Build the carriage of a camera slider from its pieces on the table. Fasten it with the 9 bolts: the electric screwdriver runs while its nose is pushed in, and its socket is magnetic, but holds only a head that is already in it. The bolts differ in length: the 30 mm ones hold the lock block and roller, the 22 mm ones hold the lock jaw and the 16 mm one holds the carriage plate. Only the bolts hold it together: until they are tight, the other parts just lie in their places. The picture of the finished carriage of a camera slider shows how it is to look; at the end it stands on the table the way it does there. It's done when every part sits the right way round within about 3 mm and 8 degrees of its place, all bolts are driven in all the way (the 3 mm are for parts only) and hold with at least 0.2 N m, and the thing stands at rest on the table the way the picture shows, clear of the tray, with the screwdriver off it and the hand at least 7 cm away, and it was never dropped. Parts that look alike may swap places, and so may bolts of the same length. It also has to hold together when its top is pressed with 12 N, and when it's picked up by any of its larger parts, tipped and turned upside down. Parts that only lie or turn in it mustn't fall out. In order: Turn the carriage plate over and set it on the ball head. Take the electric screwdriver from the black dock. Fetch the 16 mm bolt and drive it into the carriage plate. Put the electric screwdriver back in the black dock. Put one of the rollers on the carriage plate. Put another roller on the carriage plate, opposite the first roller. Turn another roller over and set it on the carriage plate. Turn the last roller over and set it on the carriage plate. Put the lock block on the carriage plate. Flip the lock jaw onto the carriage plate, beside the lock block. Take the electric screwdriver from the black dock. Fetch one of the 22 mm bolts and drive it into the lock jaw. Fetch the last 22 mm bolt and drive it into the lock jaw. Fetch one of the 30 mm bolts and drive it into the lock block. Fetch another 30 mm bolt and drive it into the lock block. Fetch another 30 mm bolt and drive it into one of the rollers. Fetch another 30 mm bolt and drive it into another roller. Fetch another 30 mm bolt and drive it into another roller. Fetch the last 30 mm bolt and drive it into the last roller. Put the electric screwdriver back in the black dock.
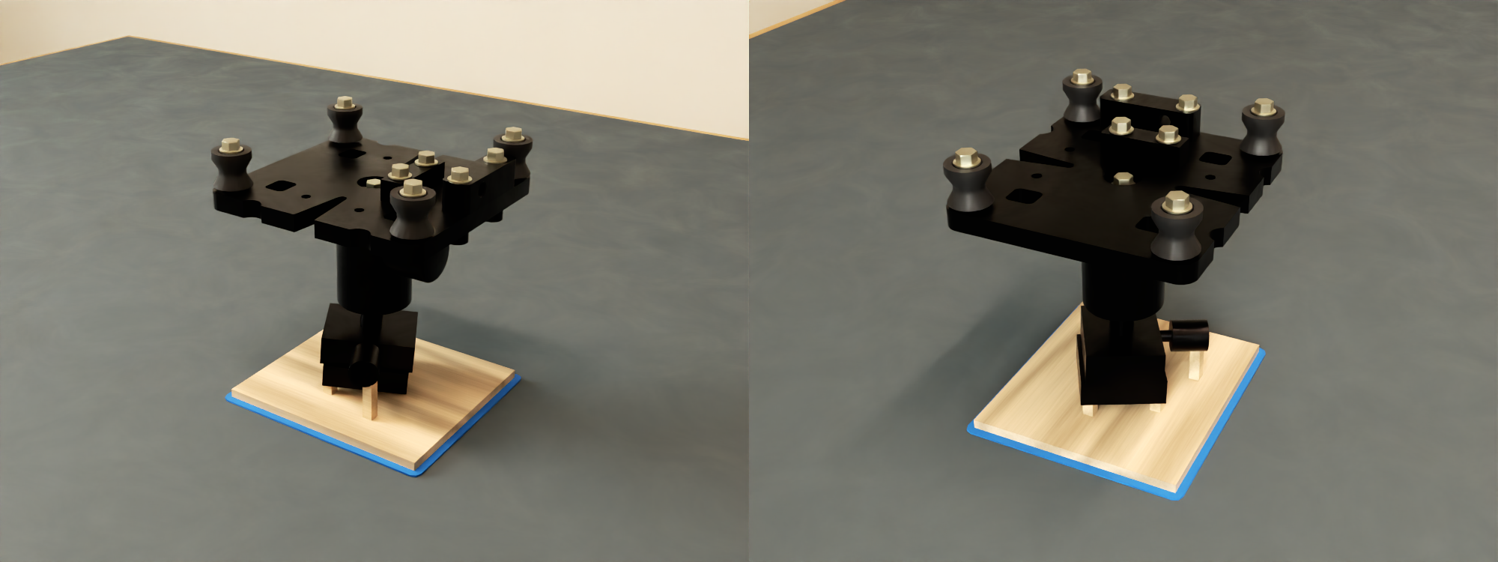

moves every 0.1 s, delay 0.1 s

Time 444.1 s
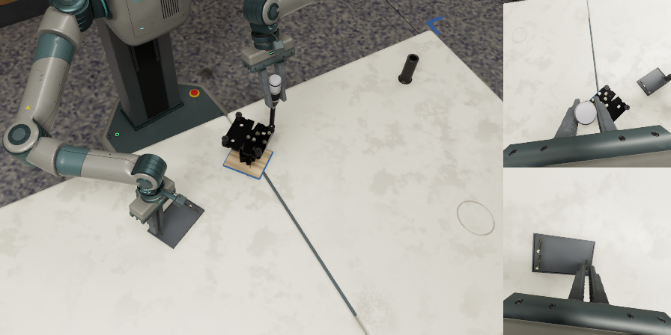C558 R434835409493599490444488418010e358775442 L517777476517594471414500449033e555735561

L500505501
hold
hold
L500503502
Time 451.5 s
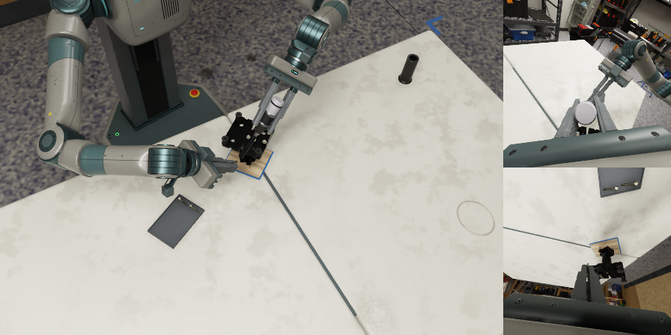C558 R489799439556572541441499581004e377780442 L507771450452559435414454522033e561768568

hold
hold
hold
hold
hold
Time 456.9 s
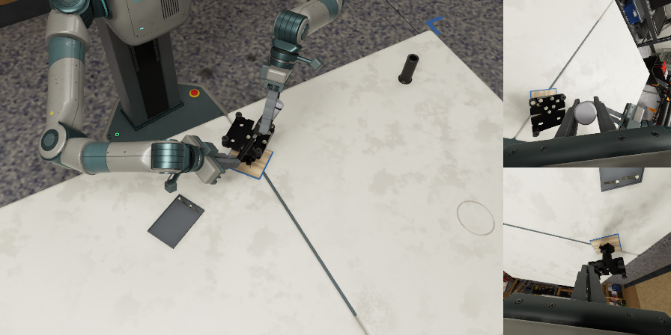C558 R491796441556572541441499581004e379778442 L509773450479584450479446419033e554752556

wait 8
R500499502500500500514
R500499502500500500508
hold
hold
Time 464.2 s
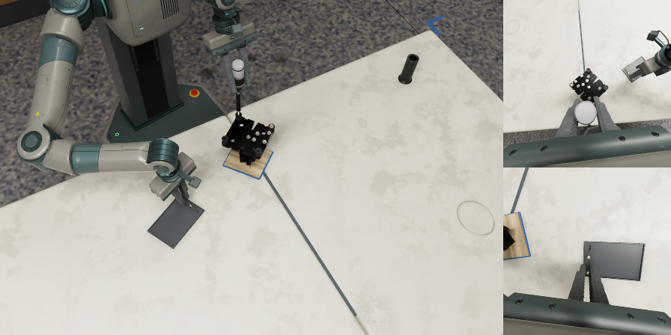C558 R451835433508599510435512425010e364782443 L493774486517594471414500449033e548724556

L500505502
L500505502
L500504502
L500502502
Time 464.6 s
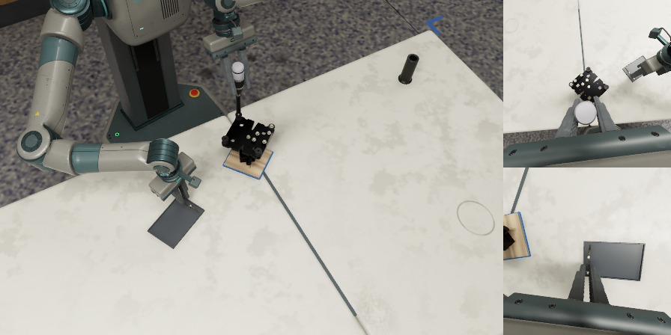C558 R451835433508599510435512425010e364782443 L493777486517594471414500449033e549725556

hold
L500500501
hold
hold
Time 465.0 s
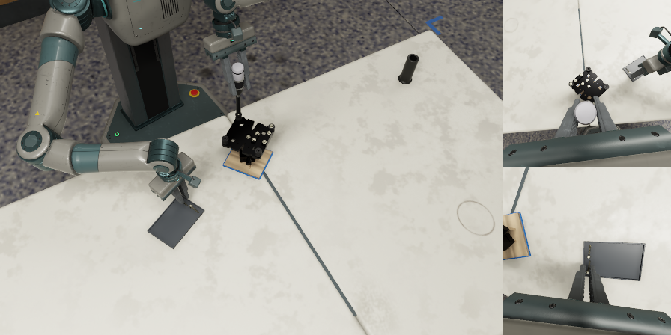C558 R451835433508599510435512425010e364782443 L493777486517594471414500449033e549725556

Le501520492
R500500501 L500502501
R500503501
R500507500499499500500 L501502502
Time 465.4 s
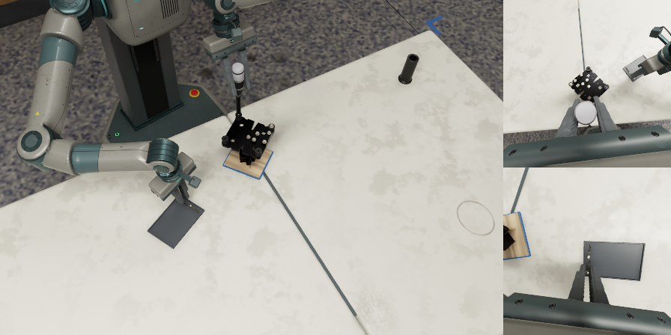C558 R451835433508599510435512425010e364782443 L493777486517594471414500449033e549730554

R499510500 L500502502
R499511499
R499510499 L500503501
R500507500
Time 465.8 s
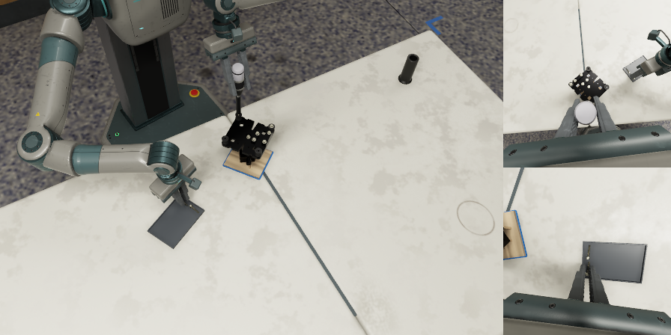C558 R451839433507599509436512424010e364784443 L493777486517594471414500449033e549730554

L500503501
L500503502
hold
R500499501500500500490
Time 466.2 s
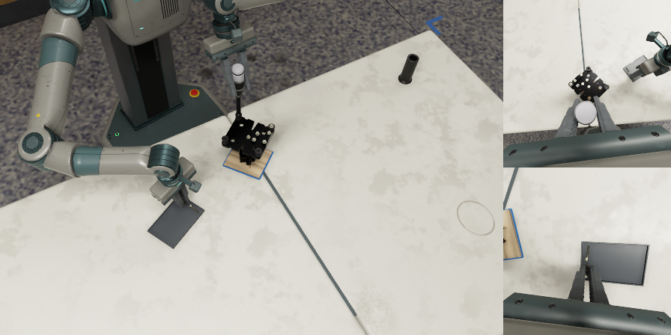C558 R451840433508599509436512424010e364785443 L493777486518594471414500449033e549730554

L500503501
L500504501
hold
hold
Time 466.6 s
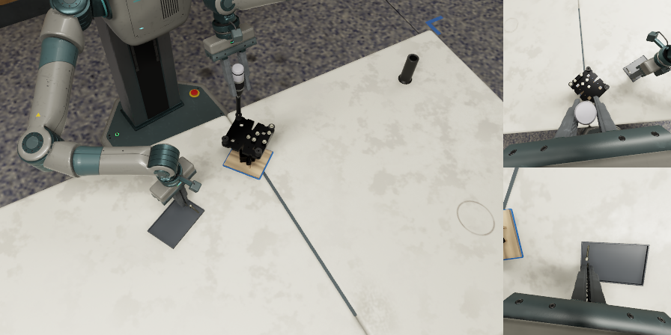C558 R451840433508599509436512424004e363785443 L493778486518594471414500448033e549730554

hold
hold
hold
L500503502
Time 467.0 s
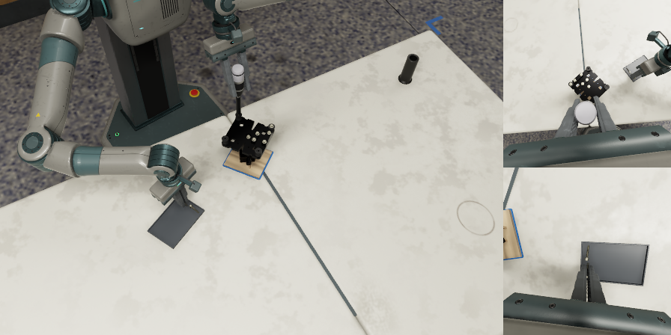C558 R451840433508599509436512424004e363785443 L493778486518594471414500448033e549730554

hold
hold
R500497501
R501491501 L500503501
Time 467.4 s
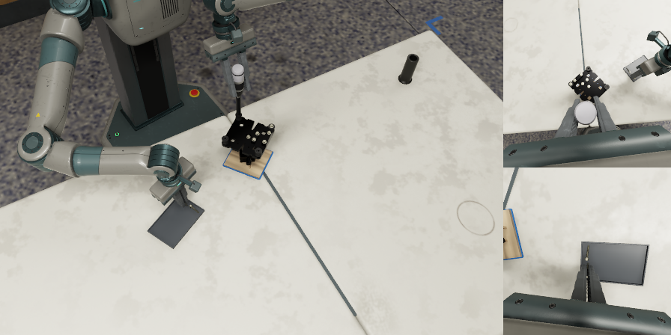C558 R451840433508599509436512424004e363785443 L493778486518594471414500448033e549731554

R502482501500501499500
R503470501502504499500
R507463502504510499500 L500503502
R516463504510523498500
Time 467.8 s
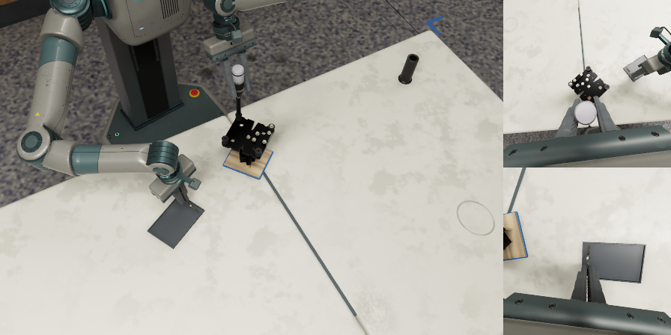C558 R452834432509599510434513426004e364781442 L493778486518594471414500448033e549731554

R526467505515536496500
R531472506519545496500 L500503501
R533473505520547496500 L500504501
R534473505521547497500
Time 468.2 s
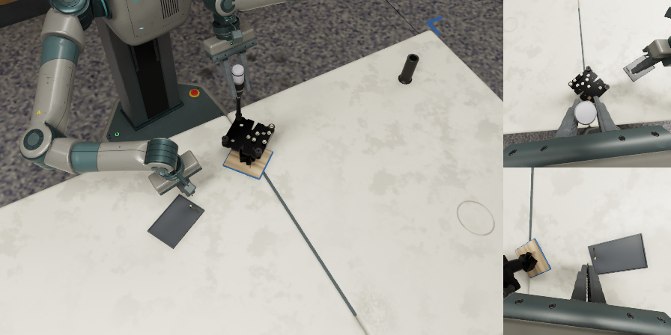C558 R461822434521595523409527469004e369780442 L493779486517594471414500448033e549731554

R534474504523547498500
R535474504525546499500
R534474504528545500500
R534474505529543501500 L500503502
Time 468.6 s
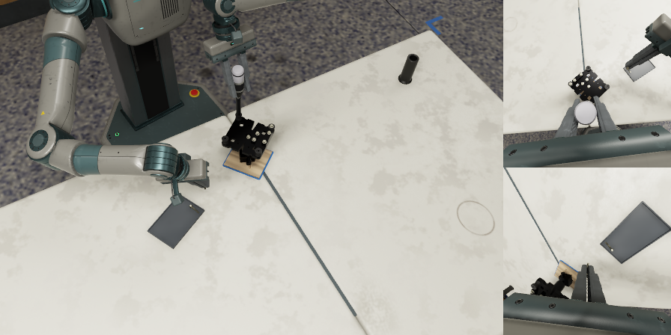C558 R473813436537587534409528530004e373781442 L493779486517594471414500448033e549731554

R534473506530542502500
R533472507529539502500
R530472506525533502500
R524475507516521501500 L500503501
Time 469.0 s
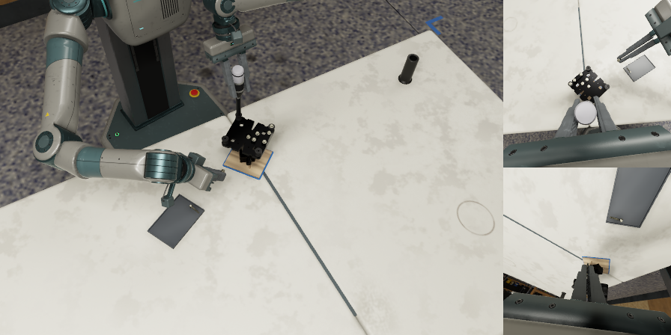C558 R483805437551576540430510571004e376782442 L493779486518594471415500448033e549731554

R516480507508510500500
R509488506
L500503502
hold
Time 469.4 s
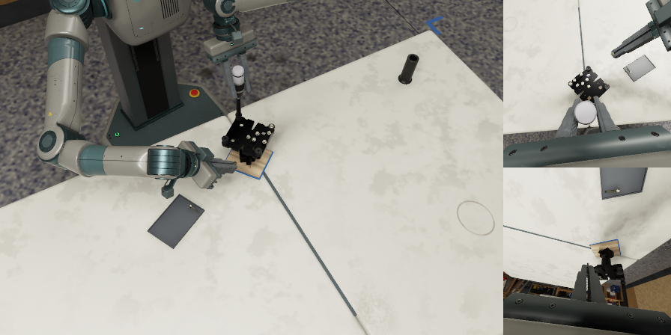C558 R489799439556572541440501580004e378781442 L493779486517594471414500448033e549731554

hold
hold
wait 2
L500498501
L500492501
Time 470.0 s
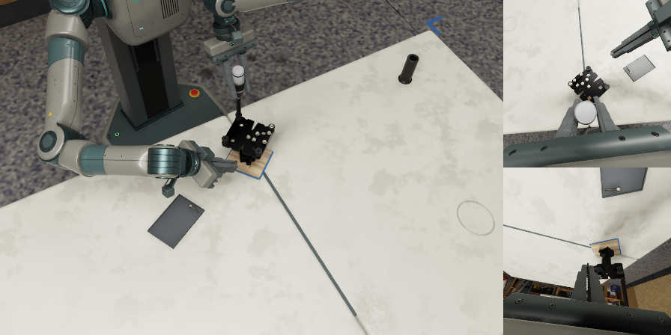C558 R489799439556572541440501580004e378781442 L493779486517594471414500448033e549731554

L500484501e498484504
L501477501e497473508
L502469498498502501500
R499498502 L503469493496505503500
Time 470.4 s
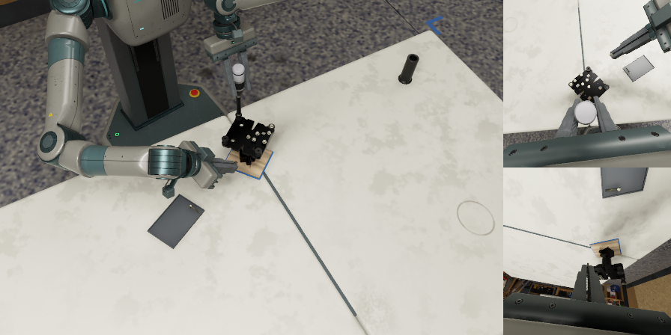C558 R489799439556572541440501580004e377780442 L493773486517594471414500449033e548724556

L507480479491511508500
L512492466487517512500
L516501457482522516500e531555521
L518503454480524517500
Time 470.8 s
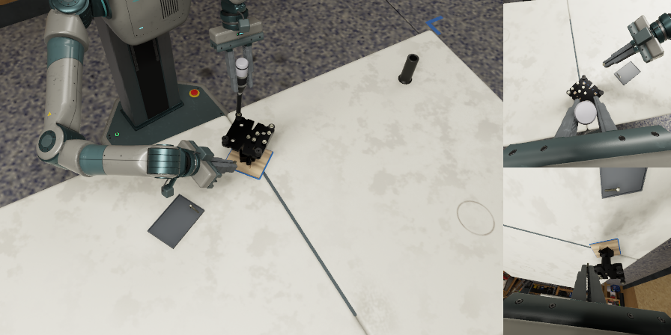C558 R488799439556572541440501580004e377780442 L495769478503592461408487462033e555731562

L518502454478524516500
L518502454477523515500
L517501455476521515500
L516501457476520514500
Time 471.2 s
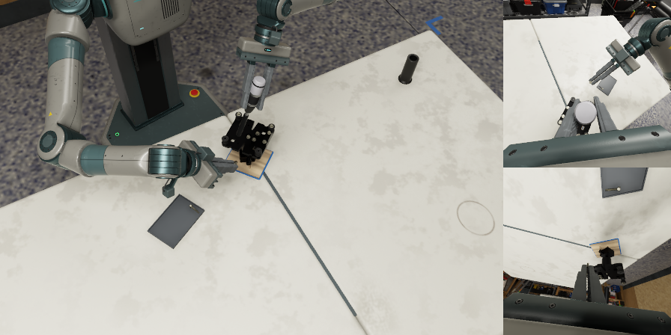C558 R489799439556572541440501580004e377780442 L502770462473578443407464495033e562752568

L514500465480516511500
L511500475485511508500
L505498487491506505500
L502498495
